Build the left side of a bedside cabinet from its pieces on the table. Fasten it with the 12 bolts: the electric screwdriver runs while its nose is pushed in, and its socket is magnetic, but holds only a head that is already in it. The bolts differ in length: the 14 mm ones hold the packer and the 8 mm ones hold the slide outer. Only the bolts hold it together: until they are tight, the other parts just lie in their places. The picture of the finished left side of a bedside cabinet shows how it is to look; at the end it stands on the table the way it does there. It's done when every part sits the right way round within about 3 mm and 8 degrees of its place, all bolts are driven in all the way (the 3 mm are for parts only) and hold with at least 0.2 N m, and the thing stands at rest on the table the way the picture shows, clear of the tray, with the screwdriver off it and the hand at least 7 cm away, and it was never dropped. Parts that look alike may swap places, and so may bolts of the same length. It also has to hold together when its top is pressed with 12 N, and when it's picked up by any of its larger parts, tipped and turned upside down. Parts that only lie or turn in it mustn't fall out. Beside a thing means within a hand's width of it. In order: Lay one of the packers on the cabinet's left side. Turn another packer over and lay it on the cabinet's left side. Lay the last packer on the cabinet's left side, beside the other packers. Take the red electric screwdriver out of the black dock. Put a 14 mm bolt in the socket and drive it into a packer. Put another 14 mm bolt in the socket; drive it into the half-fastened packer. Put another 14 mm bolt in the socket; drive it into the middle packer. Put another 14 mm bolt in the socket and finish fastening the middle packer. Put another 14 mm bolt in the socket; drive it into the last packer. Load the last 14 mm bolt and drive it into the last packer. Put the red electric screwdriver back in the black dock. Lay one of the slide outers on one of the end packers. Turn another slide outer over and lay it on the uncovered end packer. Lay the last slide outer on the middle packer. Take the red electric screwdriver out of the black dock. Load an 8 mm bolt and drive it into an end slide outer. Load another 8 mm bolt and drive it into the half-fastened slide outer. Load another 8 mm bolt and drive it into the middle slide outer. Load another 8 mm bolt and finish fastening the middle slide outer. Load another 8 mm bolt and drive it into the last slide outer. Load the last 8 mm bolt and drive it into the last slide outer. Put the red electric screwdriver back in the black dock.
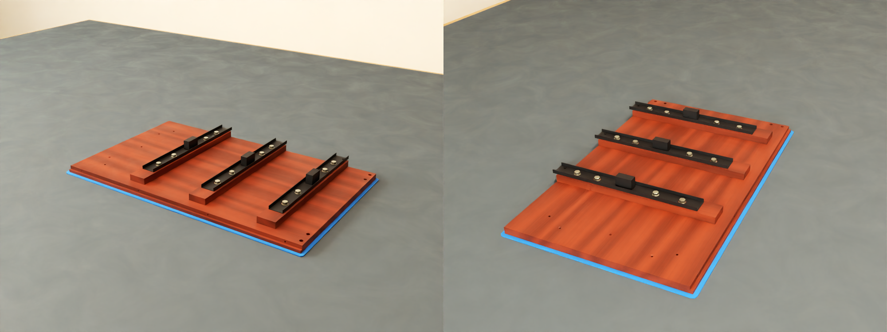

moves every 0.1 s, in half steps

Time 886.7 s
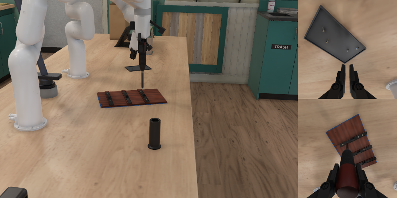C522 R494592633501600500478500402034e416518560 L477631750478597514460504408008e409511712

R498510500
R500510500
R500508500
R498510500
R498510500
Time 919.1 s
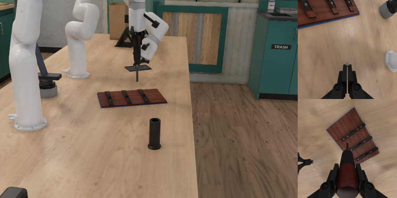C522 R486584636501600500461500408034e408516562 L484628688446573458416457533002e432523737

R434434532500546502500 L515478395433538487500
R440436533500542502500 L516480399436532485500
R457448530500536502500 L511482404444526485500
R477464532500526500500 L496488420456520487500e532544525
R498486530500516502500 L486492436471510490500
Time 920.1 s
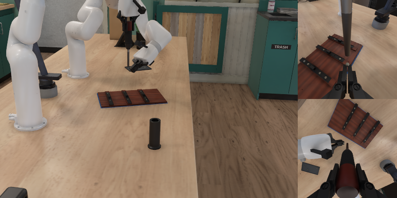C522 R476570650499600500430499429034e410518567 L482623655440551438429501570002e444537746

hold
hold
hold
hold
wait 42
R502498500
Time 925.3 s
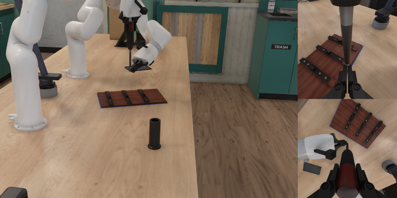C522 R479571651500600501430500429034e412519569 L482623655440551439429501570002e444537746

R504504503
hold
hold
L500498500
hold
hold
hold
hold
hold
hold
R500500500
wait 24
R500502500
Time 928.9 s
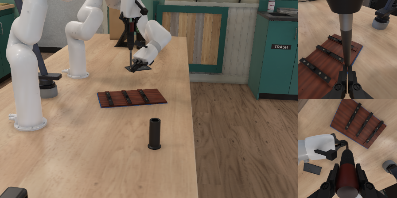C522 R479572652500600501430501429034e412519569 L482623655440551439429501570002e444537746

R500502500500486500500
R502502500500458500500
R502502500500434500500
R500500500500424500500
R500500500498436500500
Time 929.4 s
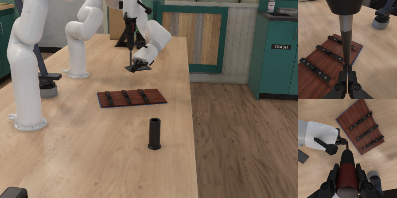C522 R479572652499600500469500405034e413519569 L482623655440551439429501570002e444536746

R500500500500464500500
hold
hold
hold
R500498500
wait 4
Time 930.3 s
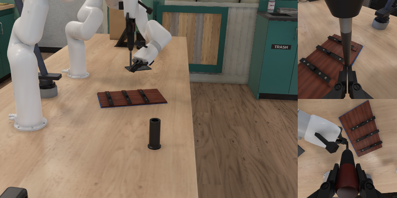C522 R479572652499600501478500403034e414519568 L482623655440551438429501570002e444537746

hold
hold
hold
hold
hold
hold
hold
hold
hold
hold
hold
hold
hold
hold
hold
hold
hold
hold
hold
hold
R500496500
R500494500
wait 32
R500498500
L500504500500500500514
R500500500 L500502500500500500508
L500502500
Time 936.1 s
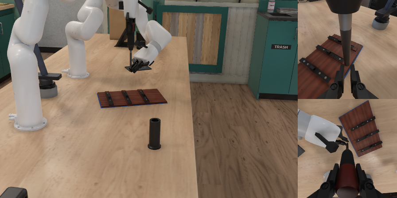C522 R479572652499600501478501403034e414519568 L482623655439550438429501570014e444537746

hold
hold
hold
hold
hold
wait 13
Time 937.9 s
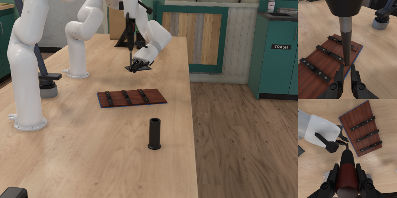C522 R479572652499600501478500403034e414519568 L482623655440550438429501570014e444537746

hold
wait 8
L502500502
L507500507
R498496498 L517500516
R497496495 L527500530500500498500
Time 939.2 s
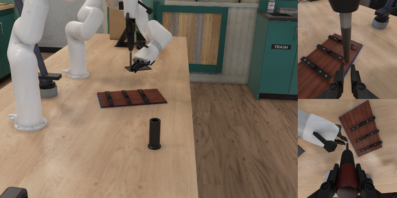C522 R479572652499600501478500403034e413519568 L483623657440551438429501570014e445537746

R495494495 L532502543499504494495e502512513
R495494495 L534504564495510483500
R493496493 L527506579491516472500
R495498485 L516506591490524457500
R495504473 L507508595488532449500e447478528
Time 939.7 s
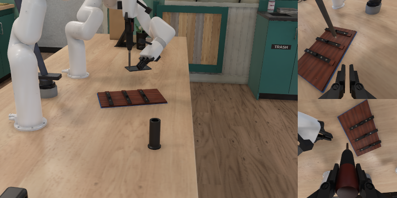C522 R477572650499600501478500403034e411518567 L490624674444559442439518577008e440537751

R498512451 L502510602489538445500
R501520433 L501512606491542445500
R505526415 L499508608493546444500e434480523
R507532405 L499510608493548445500
R508536400 L500508610494550448500
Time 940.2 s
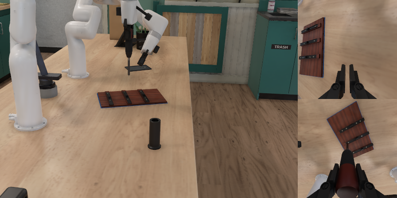C522 R478578632500600501478501403034e400513558 L491627701460579454488545588008e423532758

R508536402 L500506602497552453500
R505536405 L501508604501552453500e435498520
R501534414 L499510606503554454500
R502534431498500500500 L497512606505556456500
R503528456 L500510604508558459500
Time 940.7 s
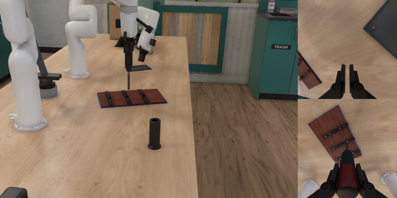C522 R479588609500600501478501403034e390511553 L491629728478593469548538579008e406531763

R503522476 L499512606512558462500
R502514488 L501510606514558462500e437518518
L497508595513554468500
R500500502 L498506583513546474500
L500502553512534482500
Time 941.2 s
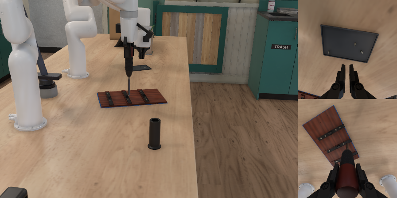C522 R480591606500600500478500403034e389510552 L490631754497599485587510548008e392535767

L502502533506520489500
L501500515503508495500
L501500504502502498500
L500500500
hold
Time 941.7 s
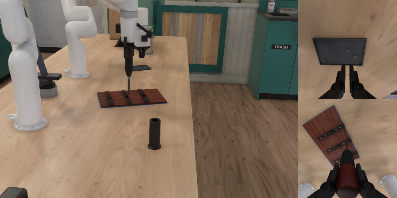C522 R479591606500600500478500403034e389510552 L490631758501599489592503540008e389536767

hold
hold
hold
hold
hold
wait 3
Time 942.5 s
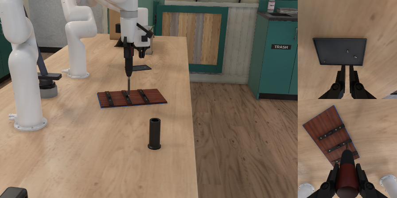C522 R480591606500600500478500403034e389510552 L490631758501599489592503540008e389536767

hold
hold
hold
hold
hold
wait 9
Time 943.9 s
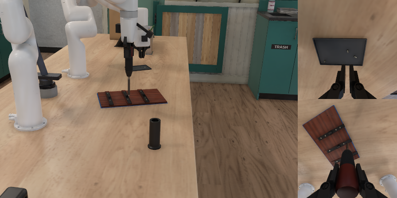C522 R480591606500600500478500403034e389510552 L490631758501599489592503540008e389536767

hold
hold
hold
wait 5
R500502500
R500506500
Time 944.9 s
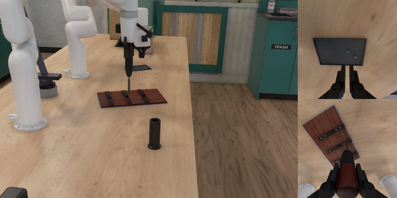C522 R480592606500600500478500403034e389510552 L490631758501599489592503540008e389536767

R500510498
R500510498
R500512498
R500512498
R500510498
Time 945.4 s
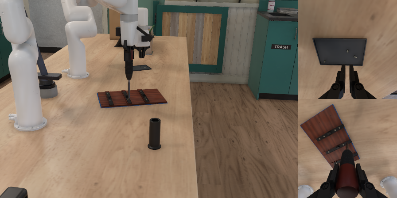C522 R480595605500600500478500403034e390511553 L490631758501599489592503540008e389536767

R498510498
R498510500
R498510500
R500506500
R500506500
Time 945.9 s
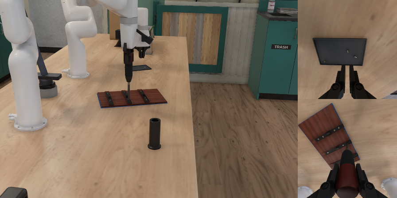C522 R479598605500600500478500403034e390511553 L490631758501599489592503540008e389536767

R500504500
R500504500
hold
R500498500
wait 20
R502498500
R504498503
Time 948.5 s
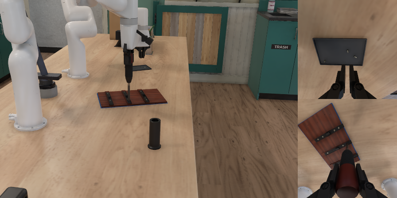C522 R480599605500600500478500403034e390511553 L490631758501599489592503540008e389536767

R505498505
hold
R498498500
R493498495
R494500491
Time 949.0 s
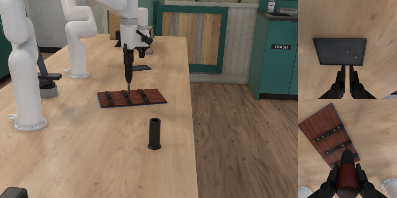C522 R479599605500600500478500402034e390511553 L490631758501599489592503540008e389536767

R497498493
R500500500
R503500507
R504500509
hold
